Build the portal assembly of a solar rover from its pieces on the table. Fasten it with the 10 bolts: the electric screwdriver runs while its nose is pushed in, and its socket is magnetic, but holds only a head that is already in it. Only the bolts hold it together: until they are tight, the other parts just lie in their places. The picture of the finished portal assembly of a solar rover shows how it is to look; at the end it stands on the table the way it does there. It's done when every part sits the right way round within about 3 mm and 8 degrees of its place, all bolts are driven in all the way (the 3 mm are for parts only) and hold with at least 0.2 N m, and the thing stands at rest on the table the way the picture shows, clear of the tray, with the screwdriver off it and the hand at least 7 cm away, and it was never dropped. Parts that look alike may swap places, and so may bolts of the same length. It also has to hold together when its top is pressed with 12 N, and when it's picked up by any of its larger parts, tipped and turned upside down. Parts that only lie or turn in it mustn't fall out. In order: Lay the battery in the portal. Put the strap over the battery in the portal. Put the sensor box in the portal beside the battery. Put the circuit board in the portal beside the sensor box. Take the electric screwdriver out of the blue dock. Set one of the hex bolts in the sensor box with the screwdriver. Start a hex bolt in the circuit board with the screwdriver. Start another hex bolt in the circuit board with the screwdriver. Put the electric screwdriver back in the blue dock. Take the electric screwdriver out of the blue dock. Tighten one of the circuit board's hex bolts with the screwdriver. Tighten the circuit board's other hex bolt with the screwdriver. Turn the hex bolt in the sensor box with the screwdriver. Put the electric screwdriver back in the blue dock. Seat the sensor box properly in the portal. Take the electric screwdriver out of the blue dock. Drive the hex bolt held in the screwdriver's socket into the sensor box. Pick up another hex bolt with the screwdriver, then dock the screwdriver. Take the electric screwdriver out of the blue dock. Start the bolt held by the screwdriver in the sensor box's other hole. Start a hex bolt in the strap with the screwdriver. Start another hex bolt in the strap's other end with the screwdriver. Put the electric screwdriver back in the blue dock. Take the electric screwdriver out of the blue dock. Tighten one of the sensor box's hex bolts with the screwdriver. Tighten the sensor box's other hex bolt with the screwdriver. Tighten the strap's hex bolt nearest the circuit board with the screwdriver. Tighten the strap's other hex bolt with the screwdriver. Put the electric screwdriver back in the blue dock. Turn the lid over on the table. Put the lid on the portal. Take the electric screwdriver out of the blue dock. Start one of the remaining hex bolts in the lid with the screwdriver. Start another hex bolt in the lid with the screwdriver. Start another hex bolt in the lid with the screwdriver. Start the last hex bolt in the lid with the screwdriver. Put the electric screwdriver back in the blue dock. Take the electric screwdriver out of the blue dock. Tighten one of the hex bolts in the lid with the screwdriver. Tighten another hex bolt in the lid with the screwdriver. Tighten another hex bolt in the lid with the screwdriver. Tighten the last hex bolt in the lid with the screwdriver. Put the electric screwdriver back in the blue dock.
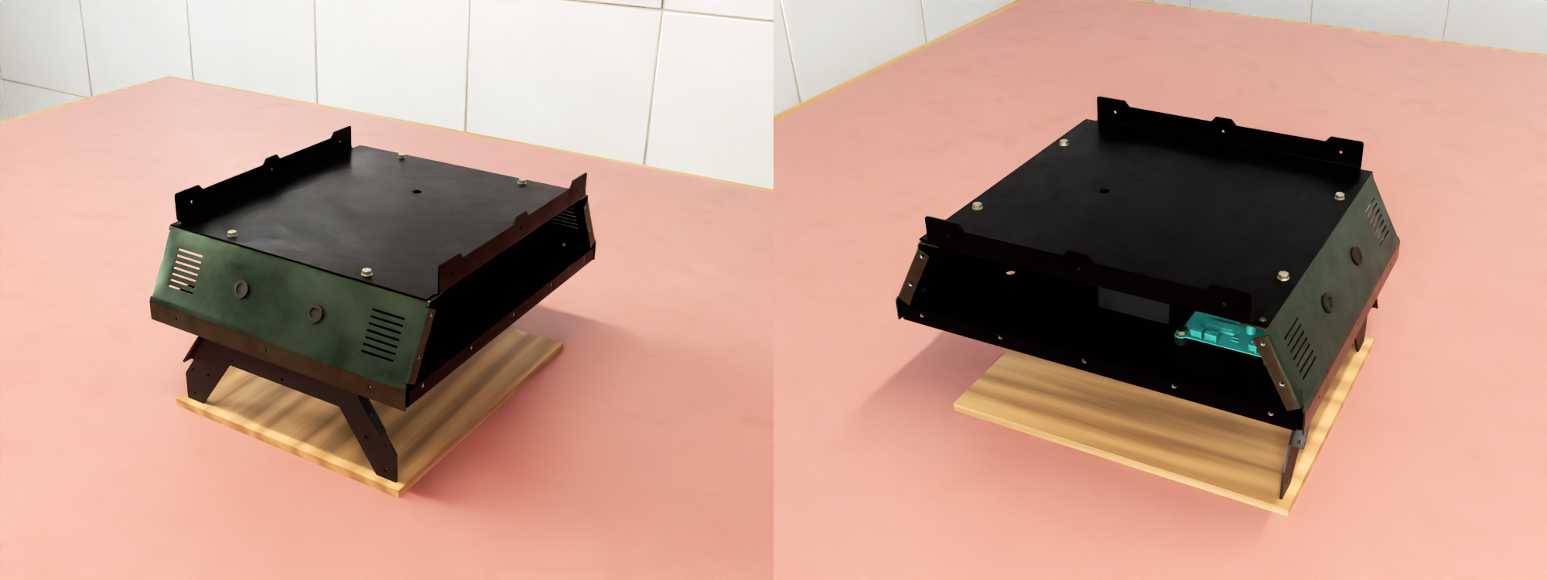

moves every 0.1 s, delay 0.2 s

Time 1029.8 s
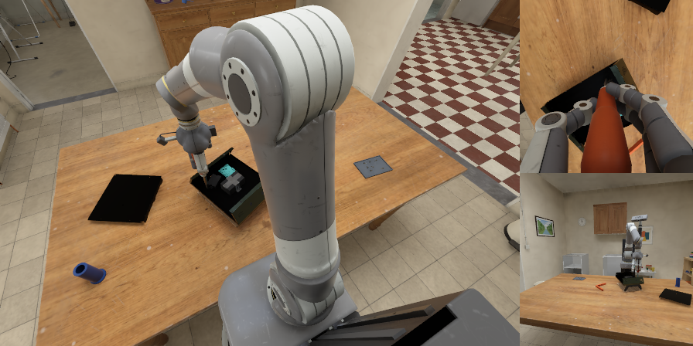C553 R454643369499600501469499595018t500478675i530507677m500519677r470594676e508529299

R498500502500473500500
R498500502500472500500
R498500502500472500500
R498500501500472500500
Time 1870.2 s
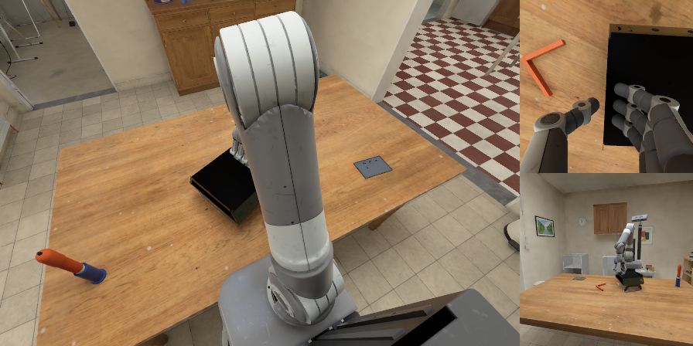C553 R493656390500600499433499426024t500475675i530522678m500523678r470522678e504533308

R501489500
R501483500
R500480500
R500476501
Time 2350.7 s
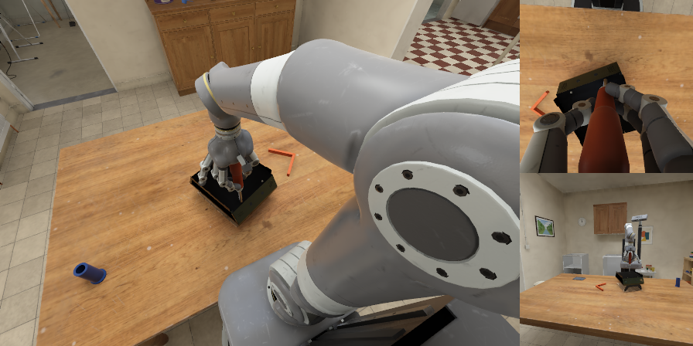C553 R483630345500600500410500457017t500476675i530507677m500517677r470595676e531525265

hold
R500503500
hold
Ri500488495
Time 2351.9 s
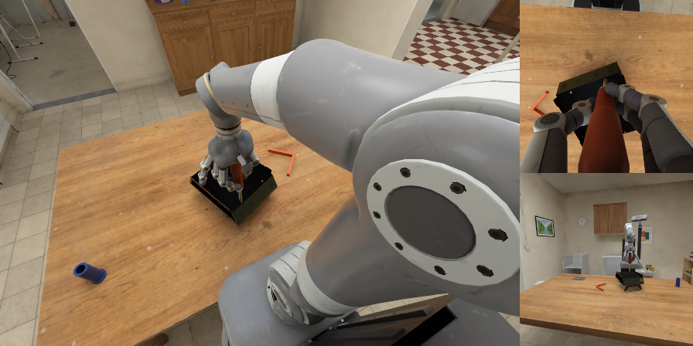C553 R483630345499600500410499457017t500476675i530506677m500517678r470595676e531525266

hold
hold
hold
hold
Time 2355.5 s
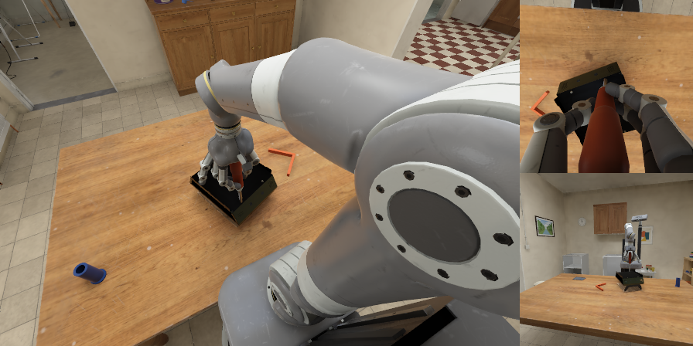C553 R483629345499600500410499457017t500476675i530507677m500517678r470595676e531525265

R508487510
R515491519
R521496526
R524500529
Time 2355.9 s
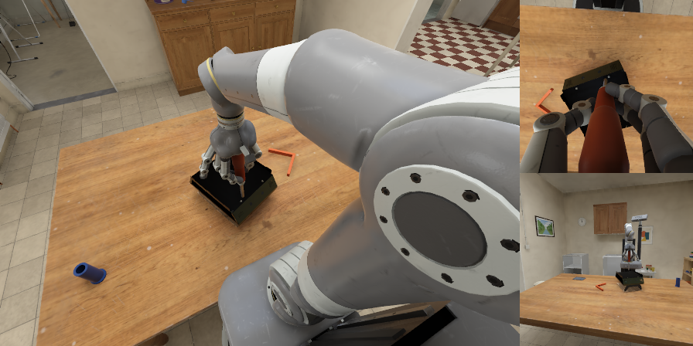C553 R486624348499600500410499457017t500476675i530507677m500517678r470595676e532525264

R524501528
R522499525
R519498522
R514498516
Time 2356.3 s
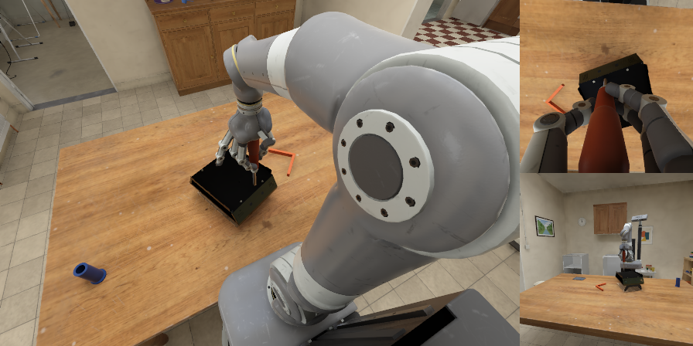C553 R496624360499600499410499457017t500476675i530507677m500517678r470595676e529524271

R508499510
R504499504
R501499501
hold
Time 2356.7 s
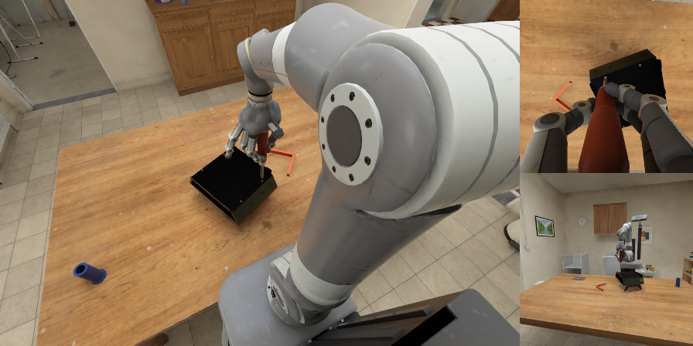C553 R502623367499600500410499457017t500476675i530507677m500517678r470595676e526524275

hold
hold
hold
hold
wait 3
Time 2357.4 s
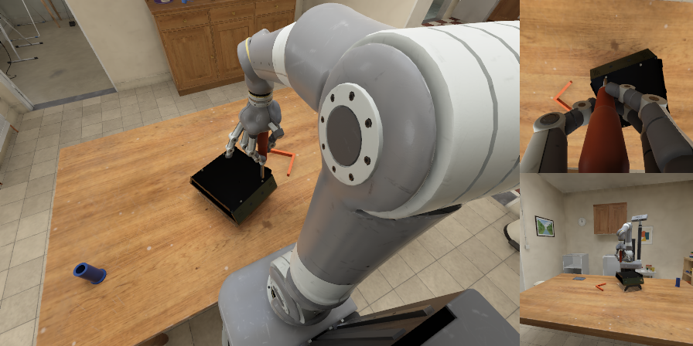C553 R502623367499600500410499457017t500476675i530507677m500517678r470595676e526524275

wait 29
R500499499499500500500
R501503498
R501507498
R501508498
R500507498
R500505500
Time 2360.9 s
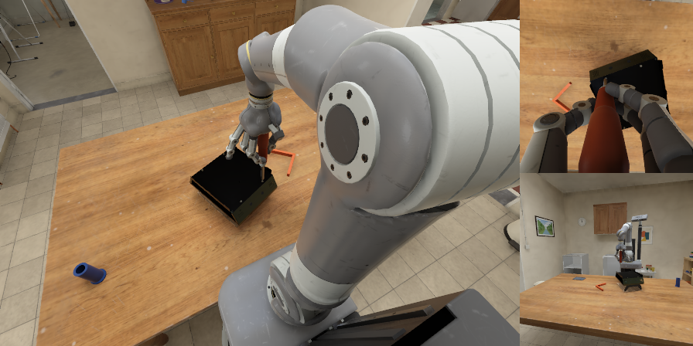C553 R502625366499600499410499457017t500476675i530507677m500517678r470595676e526524276

R500503501
R500502500
R500502500
R500503500
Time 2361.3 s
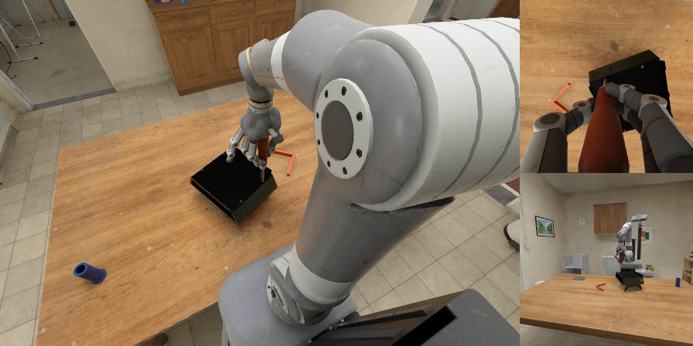C553 R502628366499600499410499457017t500476675i530507677m500517678r470595676e526524277

R500503500
R501503499
R500503499
R500503499
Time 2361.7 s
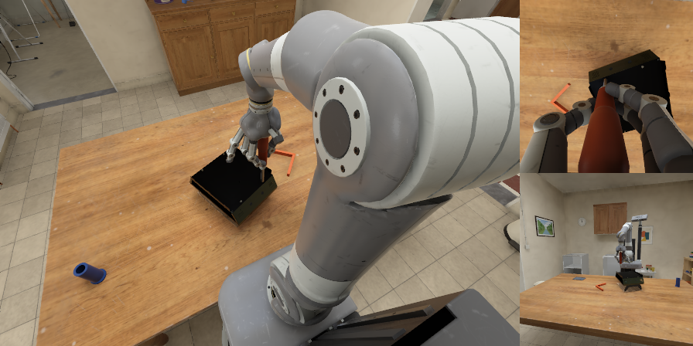C553 R502628366499600499410499457017t500476675i530507677m500517678r470595676e526524277

R500503499
hold
R500503500
R500504500
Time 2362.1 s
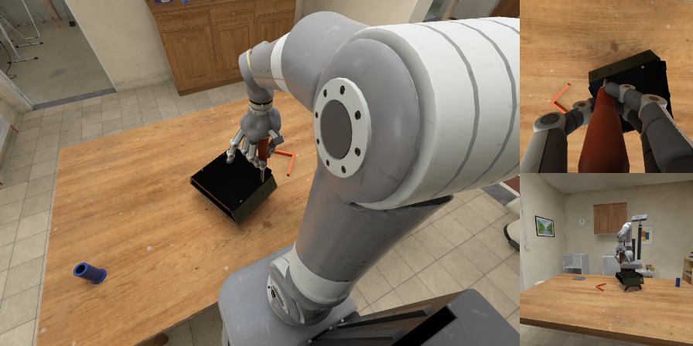C553 R502629366499600499409499458017t500476675i530507677m500517678r470595676e526524277

hold
R500503499
R500504499
hold
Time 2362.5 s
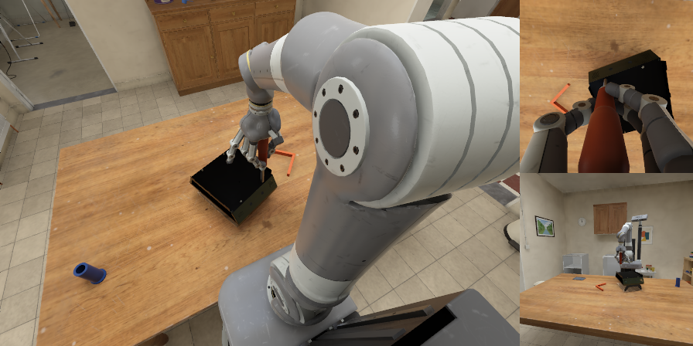C553 R502629366499600499409499457017t500476675i530507677m500517678r470595676e526524277

hold
hold
hold
hold
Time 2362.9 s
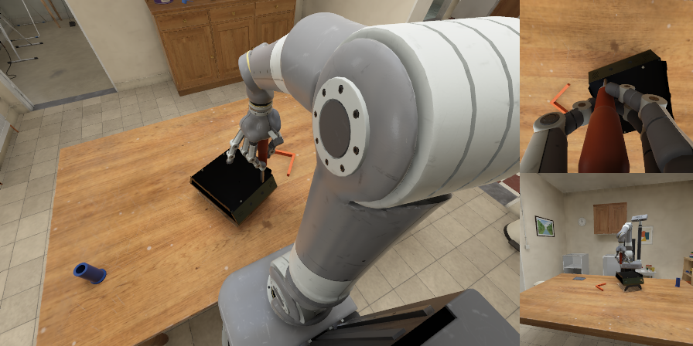C553 R502630366499600499410499457017t500476675i530507677m500517678r470595676e525524277

hold
Ri500488494
Ri500489495m500474488
hold
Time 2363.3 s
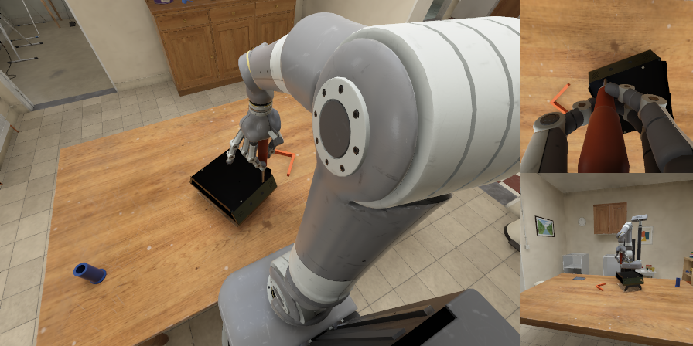C553 R502630366499600499410499457017t500476675i530506677m500517678r470595676e526524277

hold
hold
hold
hold
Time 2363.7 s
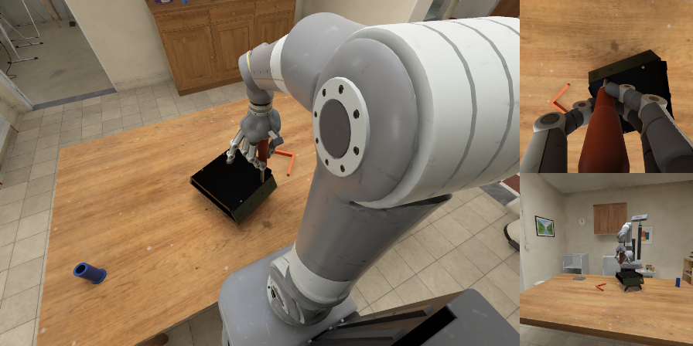C553 R502630366499600499410499457017t500476675i530507677m500517678r470595676e526524277

hold
hold
hold
R500500500
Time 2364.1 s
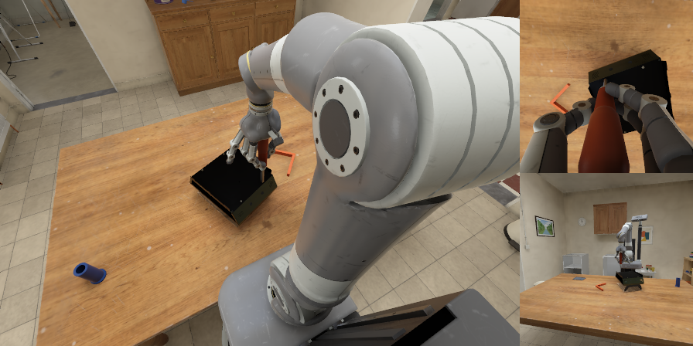C553 R502630366499600499410499457017t500476675i530507677m500517678r470595676e526524277

R500497500
R500493500
R500489501
R495485505
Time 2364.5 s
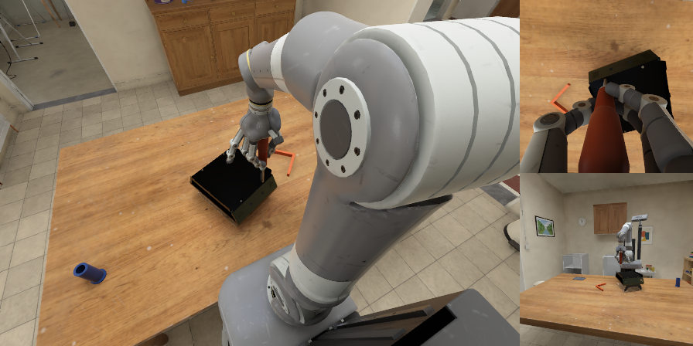C553 R502629366499600499409499457017t500476675i530507677m500517678r470595676e526524277

R488488510
R479494517
R471498524
R469499527
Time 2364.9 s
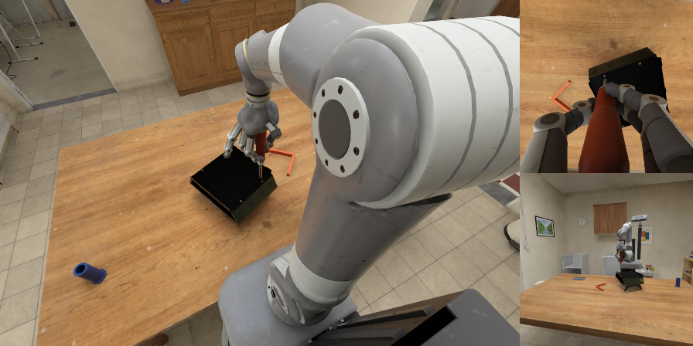C553 R499624368499600499410499457017t500476675i530507677m500517678r470595676e525524278

R469499527
R470499527
R469498528
R468498528
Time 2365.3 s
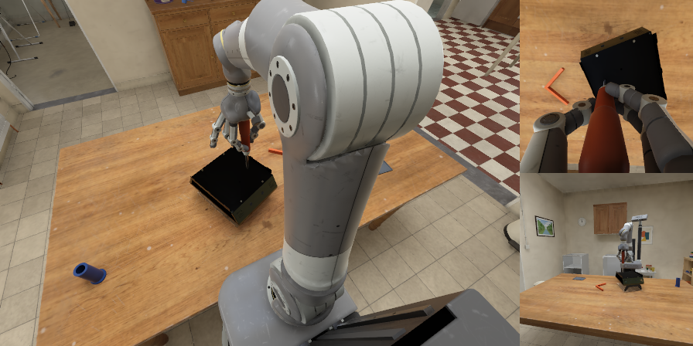C553 R486624380500600499409499458017t500476675i530507677m500517678r470595676e517526290

R469498528
R472498525
R474498522
R481498517
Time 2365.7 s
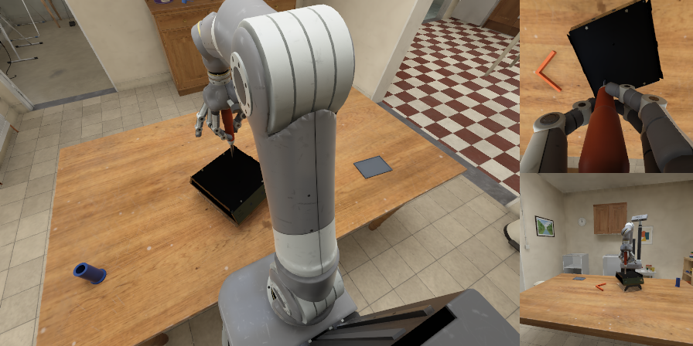C553 R472623392500600498409499458017t500476675i530507677m500517678r470595676e508530303

R488498511
R495498505
R499499501
hold
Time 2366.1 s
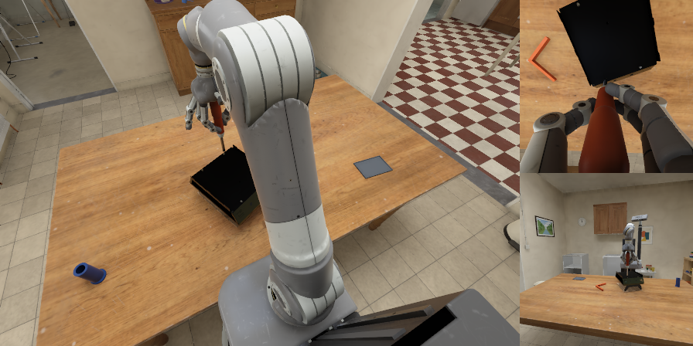C553 R464623400499600499409499457017t500476675i530507677m500517678r470595676e502535311

hold
Ri500487494
hold
hold
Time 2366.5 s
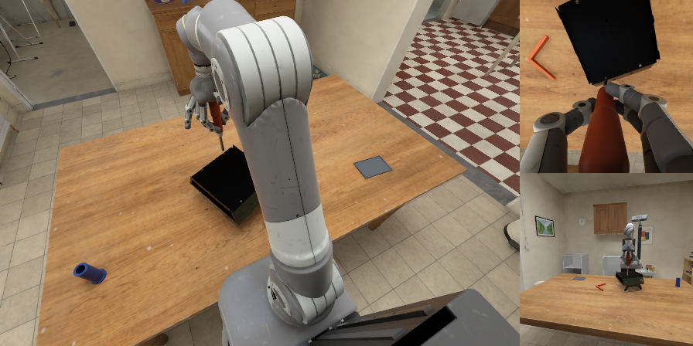C553 R463623400499600499410499457017t500476675i530507677m500517678r470595676e502535311

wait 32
Rt500524490
hold
hold
hold
hold
R500502499
R501507498
R500509498
R500507499
R500505500
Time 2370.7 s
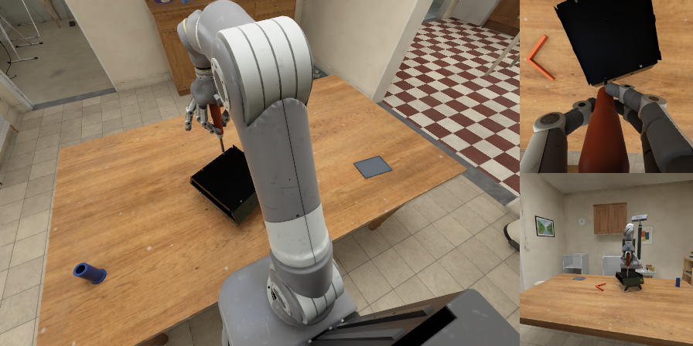C553 R463625400499600499410499457017t500476675i530507677m500517678r470595676e502535311

R501503500
R501502500
R501502500
R500502499
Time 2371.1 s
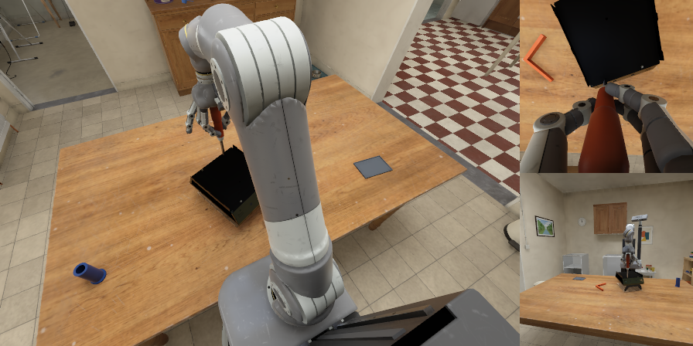C553 R463628400499600499410499457017t500476675i530507677m500517678r470595676e502535312

R500503500
R500504500
R500504499
hold
